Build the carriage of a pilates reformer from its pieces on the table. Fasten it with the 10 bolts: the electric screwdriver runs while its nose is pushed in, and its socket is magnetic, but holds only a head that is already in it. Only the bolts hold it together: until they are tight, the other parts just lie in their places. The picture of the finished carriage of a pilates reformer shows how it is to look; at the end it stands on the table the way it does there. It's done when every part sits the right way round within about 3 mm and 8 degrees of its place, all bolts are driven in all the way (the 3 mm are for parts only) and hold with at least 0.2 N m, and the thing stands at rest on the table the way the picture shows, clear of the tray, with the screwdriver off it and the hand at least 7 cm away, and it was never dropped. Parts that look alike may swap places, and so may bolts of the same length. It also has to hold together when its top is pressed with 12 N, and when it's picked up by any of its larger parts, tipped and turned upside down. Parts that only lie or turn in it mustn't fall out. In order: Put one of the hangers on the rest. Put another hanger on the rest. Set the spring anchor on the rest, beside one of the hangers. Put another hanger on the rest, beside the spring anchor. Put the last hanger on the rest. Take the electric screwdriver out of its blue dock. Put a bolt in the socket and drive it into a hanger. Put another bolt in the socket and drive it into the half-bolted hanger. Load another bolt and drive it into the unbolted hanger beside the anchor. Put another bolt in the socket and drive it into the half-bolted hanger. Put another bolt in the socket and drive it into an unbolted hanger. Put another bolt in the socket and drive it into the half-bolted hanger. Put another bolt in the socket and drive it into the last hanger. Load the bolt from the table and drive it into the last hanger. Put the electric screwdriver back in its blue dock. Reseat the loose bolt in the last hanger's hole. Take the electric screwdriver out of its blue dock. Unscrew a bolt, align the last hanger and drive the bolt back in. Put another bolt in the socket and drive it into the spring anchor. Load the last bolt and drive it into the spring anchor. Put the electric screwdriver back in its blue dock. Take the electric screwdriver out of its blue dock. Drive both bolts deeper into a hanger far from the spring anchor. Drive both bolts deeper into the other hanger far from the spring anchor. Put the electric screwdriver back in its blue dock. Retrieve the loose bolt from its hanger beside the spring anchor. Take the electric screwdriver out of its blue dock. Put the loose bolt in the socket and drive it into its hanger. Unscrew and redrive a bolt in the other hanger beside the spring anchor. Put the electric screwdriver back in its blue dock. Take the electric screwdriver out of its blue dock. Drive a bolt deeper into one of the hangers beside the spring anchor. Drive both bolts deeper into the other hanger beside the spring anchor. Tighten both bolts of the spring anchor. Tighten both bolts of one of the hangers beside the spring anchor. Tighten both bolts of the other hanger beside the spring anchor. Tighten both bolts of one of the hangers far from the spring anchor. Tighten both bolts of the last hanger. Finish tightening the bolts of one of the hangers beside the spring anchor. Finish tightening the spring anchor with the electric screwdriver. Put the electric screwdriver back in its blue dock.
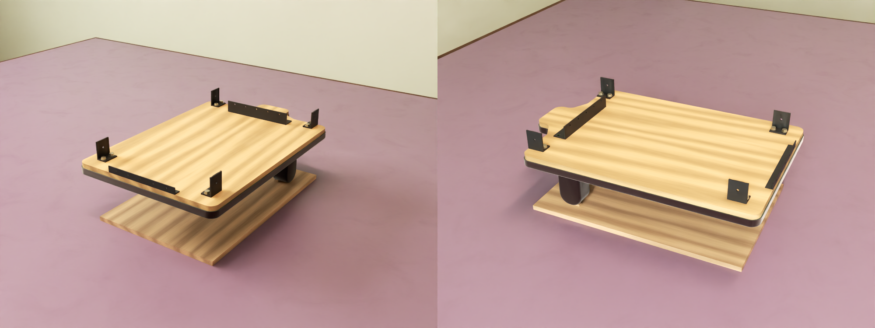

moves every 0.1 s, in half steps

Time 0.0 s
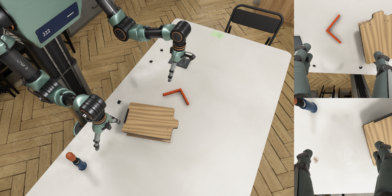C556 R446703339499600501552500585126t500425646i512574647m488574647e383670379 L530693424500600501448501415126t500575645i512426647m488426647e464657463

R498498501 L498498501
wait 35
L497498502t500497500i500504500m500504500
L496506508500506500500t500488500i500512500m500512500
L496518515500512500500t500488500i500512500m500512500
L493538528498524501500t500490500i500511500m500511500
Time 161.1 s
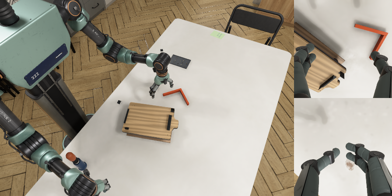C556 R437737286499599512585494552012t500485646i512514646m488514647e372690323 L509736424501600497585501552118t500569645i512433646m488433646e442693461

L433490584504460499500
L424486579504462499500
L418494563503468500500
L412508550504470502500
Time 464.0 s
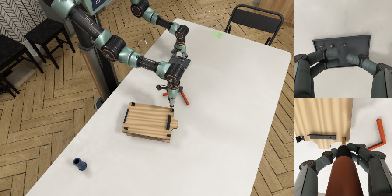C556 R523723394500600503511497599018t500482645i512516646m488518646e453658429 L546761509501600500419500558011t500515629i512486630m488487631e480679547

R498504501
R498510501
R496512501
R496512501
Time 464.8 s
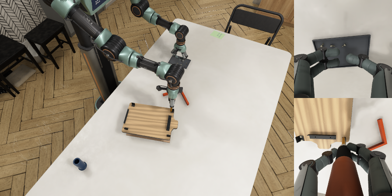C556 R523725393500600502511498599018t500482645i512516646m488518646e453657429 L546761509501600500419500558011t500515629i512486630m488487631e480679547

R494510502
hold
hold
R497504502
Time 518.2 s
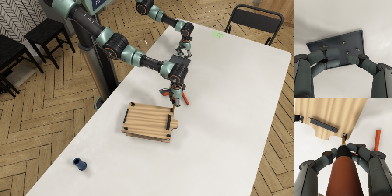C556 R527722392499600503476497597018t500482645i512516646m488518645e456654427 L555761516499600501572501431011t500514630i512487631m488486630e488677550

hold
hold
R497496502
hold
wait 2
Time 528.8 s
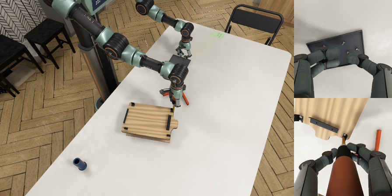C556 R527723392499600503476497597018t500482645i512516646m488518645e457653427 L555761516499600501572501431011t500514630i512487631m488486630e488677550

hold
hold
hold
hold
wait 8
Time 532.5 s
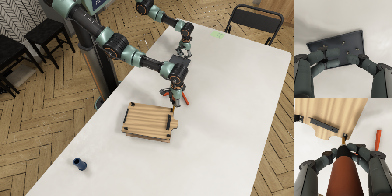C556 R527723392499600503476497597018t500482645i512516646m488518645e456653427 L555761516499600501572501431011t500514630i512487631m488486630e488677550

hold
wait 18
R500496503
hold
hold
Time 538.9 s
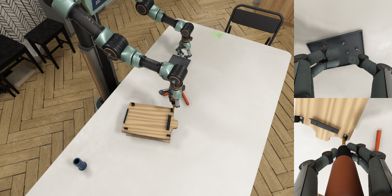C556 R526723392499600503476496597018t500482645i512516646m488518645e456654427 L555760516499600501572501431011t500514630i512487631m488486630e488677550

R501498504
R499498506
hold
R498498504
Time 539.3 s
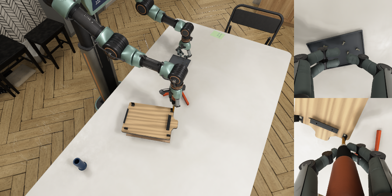C556 R527723393499600503476497597018t500482645i512516646m488518645e456653427 L555761516499600501572501431011t500514630i512487631m488486630e488677550

hold
hold
hold
hold
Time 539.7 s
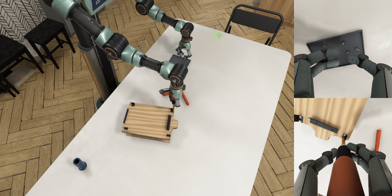C556 R527723393499600503476497597018t500482645i512516646m488518645e456653427 L555760516499600501572501431011t500514630i512487631m488486630e488677550

hold
hold
hold
hold
hold
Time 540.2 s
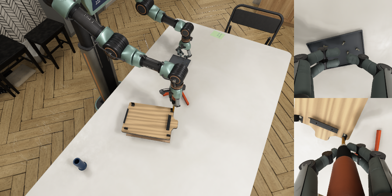C556 R527723393499600503476497597018t500482645i512516646m488518645e456653427 L555760516499600501572501431011t500514630i512487631m488486630e488677550

hold
hold
hold
hold
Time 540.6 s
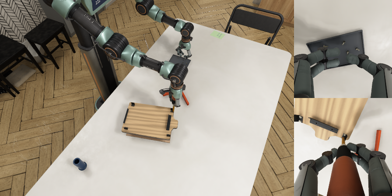C556 R527723393499600503476497597018t500482645i512516646m488518645e456653427 L555760516499600501572501431011t500514630i512487631m488486630e488677550

hold
hold
hold
hold
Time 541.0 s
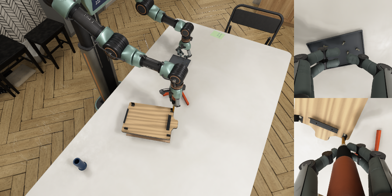C556 R527723393499600503476497597018t500482645i512516646m488518645e456653427 L555760516499600501572501431011t500514630i512487631m488486630e488677550

hold
hold
hold
hold
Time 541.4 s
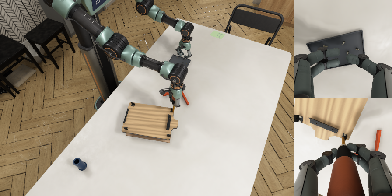C556 R527723393499600503476497597018t500482645i512516646m488518645e456653427 L555760516499600501572501431011t500514630i512487631m488486630e488677550

hold
hold
hold
hold
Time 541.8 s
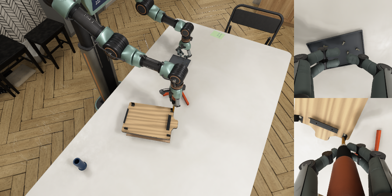C556 R527723393499600503476497597018t500482645i512516646m488518645e456653427 L555760516499600501572501431011t500514630i512487631m488486630e488677550

hold
hold
hold
hold
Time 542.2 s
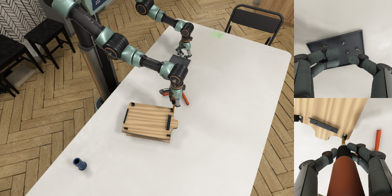C556 R527723393499600503476497597018t500482645i512516646m488518645e456653427 L555760516499600501572501431011t500514630i512487631m488486630e488677550

hold
R497500500
R497506500
R498510501
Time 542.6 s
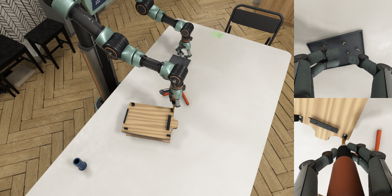C556 R527724393499600503476497597018t500482645i512516646m488518645e457653427 L555760516499600501572501431011t500514630i512487631m488486630e488677550

R497512502
R497510502
hold
R497508500
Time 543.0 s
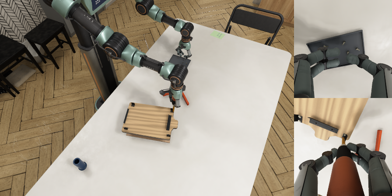C556 R527724393499600503476497597018t500482645i512516646m488518645e457652427 L555760516499600501572501431011t500514630i512487631m488486630e488677550

hold
hold
R494508502
hold
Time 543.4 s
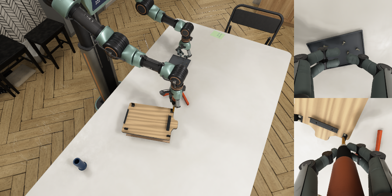C556 R527725393499600503476497597018t500482645i512516646m488518645e457652426 L555760516499600501572501431011t500514630i512487631m488486630e488677550

R497508502
R497504502
R497496502
R495492504
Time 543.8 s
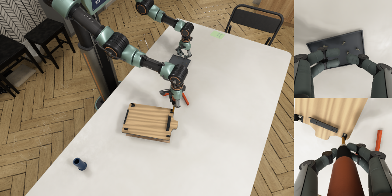C556 R527724393499600503476497597018t500482645i512516646m488518646e457652426 L555760516499600501572501431011t500514630i512487631m488486630e488677550

R496490501
R496490501
hold
hold
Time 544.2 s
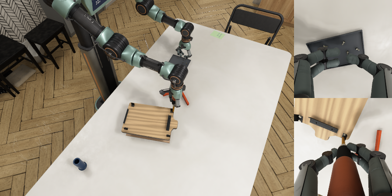C556 R527724393499600503476497597018t500482645i512516646m488518646e456653427 L555760516499600501572501431011t500514630i512487631m488486630e488677550

hold
R497498502
R498502501
R496508501
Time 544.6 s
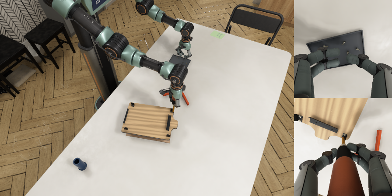C556 R527724393499600503476497597018t500482645i512516646m488518646e457653427 L555760516499600501572501431011t500514630i512487631m488486630e488677550

R496510501
R496512501t500532482
hold
R497508502
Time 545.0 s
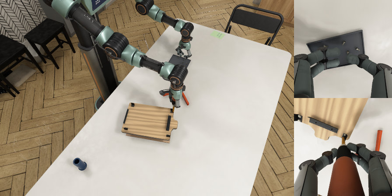C556 R527725393499600503476497597018t500482645i512516646m488518645e457653426 L555760516499600501572501431011t500514630i512487631m488486630e488677550

R497508502
R497508502
hold
R494508502
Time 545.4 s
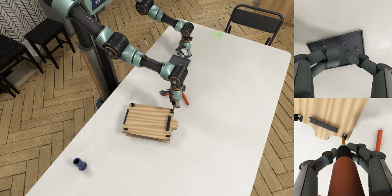C556 R527725393499600503476497597018t500482645i512516646m488518645e457652426 L555760516499600501572501431011t500514630i512487631m488486630e488677550

R496508501
R496504501
R495496504
R495492504
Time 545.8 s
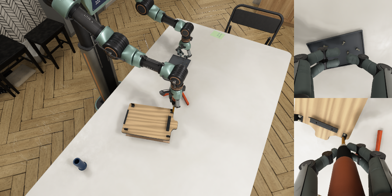C556 R527725393499600503476497597018t500482645i512516646m488518646e457653427 L555760516499600501572501431011t500514630i512487631m488486630e488677550

R495490504
R496490501
hold
hold
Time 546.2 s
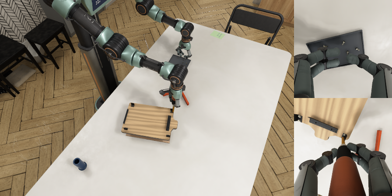C556 R527724393499600503476497597018t500482645i512516646m488519646e456654427 L555760516499600501572501431011t500514630i512487631m488486630e488677550

hold
hold
hold
hold
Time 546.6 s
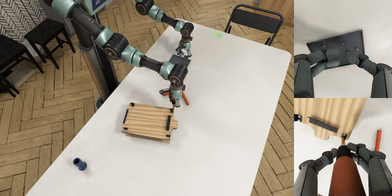C556 R527724393499600503476497597018t500482645i512516646m488519646e456654427 L555760516499600501572501431011t500514630i512487631m488486630e488677550

hold
Rm500472486
hold
hold
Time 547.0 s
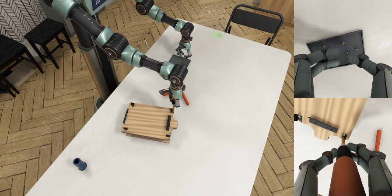C556 R527724393499600503476497597018t500482645i512516646m488519646e456653427 L555760516499600501572501431011t500514630i512487631m488486630e488677550

hold
hold
hold
Ri500476489
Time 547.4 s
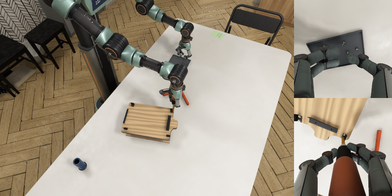C556 R527724393499600503476497597018t500482645i512516646m488519646e456653427 L555760516499600501572501431011t500514630i512487631m488486630e488677550

Rt500532483
hold
hold
R498500501
